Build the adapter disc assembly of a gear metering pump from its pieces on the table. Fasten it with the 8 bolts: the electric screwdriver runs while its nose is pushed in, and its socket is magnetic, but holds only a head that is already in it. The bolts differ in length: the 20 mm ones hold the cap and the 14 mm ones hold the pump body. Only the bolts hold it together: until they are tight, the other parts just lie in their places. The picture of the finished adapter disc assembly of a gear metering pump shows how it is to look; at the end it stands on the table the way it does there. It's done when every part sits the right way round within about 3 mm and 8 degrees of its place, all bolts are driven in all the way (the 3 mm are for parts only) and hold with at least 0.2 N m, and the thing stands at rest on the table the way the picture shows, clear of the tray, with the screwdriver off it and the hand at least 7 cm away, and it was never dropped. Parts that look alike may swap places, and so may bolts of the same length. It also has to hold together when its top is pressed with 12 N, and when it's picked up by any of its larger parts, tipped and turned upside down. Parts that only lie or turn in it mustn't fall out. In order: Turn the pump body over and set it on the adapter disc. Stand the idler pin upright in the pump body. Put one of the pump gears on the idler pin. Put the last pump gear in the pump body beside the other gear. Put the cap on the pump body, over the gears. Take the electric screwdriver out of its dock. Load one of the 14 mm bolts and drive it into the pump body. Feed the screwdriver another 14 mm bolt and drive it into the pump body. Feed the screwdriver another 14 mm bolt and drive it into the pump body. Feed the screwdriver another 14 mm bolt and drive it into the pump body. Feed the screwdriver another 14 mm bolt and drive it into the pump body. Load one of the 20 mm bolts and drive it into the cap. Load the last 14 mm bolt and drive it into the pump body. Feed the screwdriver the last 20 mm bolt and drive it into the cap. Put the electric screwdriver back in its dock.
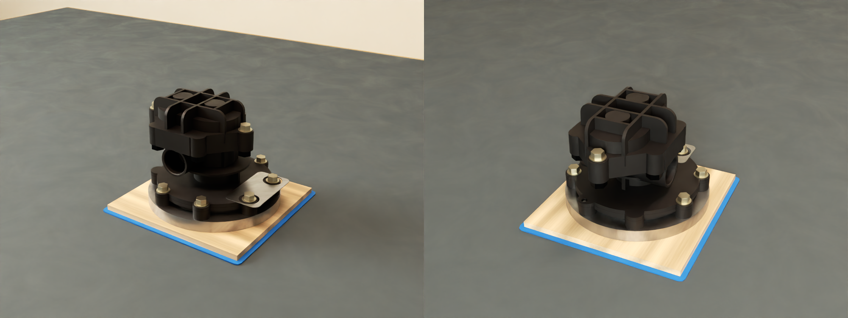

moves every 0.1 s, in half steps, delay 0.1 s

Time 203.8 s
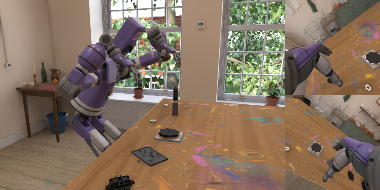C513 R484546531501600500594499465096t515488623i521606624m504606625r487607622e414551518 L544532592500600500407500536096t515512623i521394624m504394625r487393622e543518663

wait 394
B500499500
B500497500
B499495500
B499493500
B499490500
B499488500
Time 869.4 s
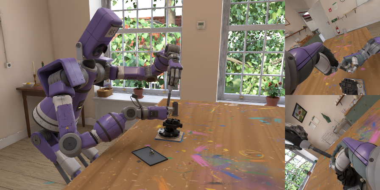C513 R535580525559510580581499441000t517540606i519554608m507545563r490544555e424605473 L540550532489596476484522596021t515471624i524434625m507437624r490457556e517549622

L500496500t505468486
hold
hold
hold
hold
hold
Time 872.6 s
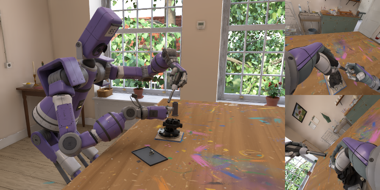C513 R535580526559510580581499441000t518540606i519554607m507545563r490544555e424605474 L547553544463577449412489547021t516471624i523434625m507437624r490457556e511551638

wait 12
Lm499515492
hold
hold
hold
Ri501495496
hold
hold
hold
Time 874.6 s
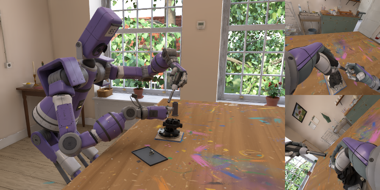C513 R535580526559510580581499441000t518540606i519554607m507545563r490544555e424605474 L547553544463577449412489547021t516471624i523434625m507437624r490457556e511550638

Ri501495497 Lm499516492
hold
hold
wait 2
L498504499
L497514497501500498500
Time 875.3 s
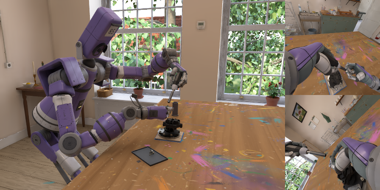C513 R535580526559510580581499441000t518540606i519554607m507545563r490544555e424605474 L547553544463577449412489547021t516471624i523434625m506437624r490457556e511550638

L497520495
L498514493
L498506493t503465485
L496504494
L495502496i498518494
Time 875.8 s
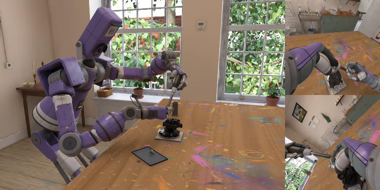C513 R535580526559510580581499441000t518540606i519554607m507545563r490544555e424605474 L546557543464578449412490547021t515471624i523434625m506437624r490457556e511552638

R499498502 L497500497
L496498494503500499500
L494496492506498496500
L492490487511500493500t505466485i498518494
Rt501504498 L485484480517500487500
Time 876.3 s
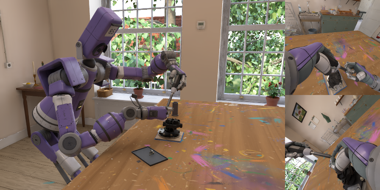C513 R535581526559510580581499441000t518540606i519554607m507545563r490544555e423605474 L545557541465579450412490546021t514471624i523434625m506437624r490457556e511552637

L482480477521502480500
L483482475522510478500
L486486479516518478500
L491494489504526480500e503492499
L496498494495530484500
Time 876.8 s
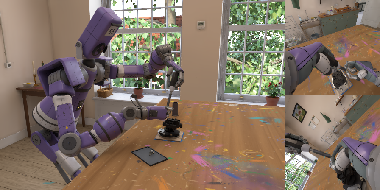C513 R535581526559510580581499441000t518540606i519554607m507545563r490544555e423605474 L542552537477591466414497551021t514471624i523434625m506437624r490457556e515545630

L499498497492534485500
L499498497492534485500
L499500496490534484500
L499500497490534486500
L499498497492536487500i498517494
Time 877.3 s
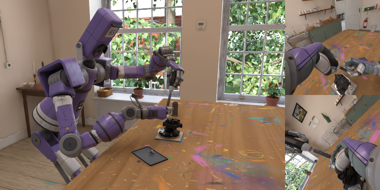C513 R535580526559510580581499441000t518540606i519554607m507545563r490544555e424606474 L542552536481593467435513575021t514471624i523434625m506437624r490457556e514548632

L499498496492536485500
L499498496492534487500t506466485
L499498496492534487500
L499498496492536487500
L499498496492536487500m499515492
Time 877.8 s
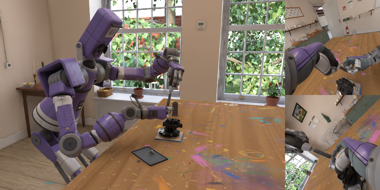C513 R535580526559510580581499441000t518540606i519554607m507545563r490544555e424606474 L542552535482593467465525590021t515471624i524434625m507437624r490457556e514552630

L499498497492536487500
L499498497492534487500
Rt501505498 L499498497492534487500e504500480
L499498497492536487500
L499498497494536487500
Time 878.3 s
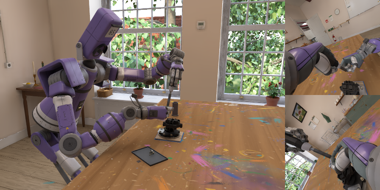C513 R535580526559510580581499441000t518540606i519554607m507545563r490544555e424606474 L541552534483593467501534594021t515471624i524434625m506437624r490457556e516554624

L497498495497522491500
L494496494505496497500
L494496494511476504500
L494496494513466504500
L494496494513464504500
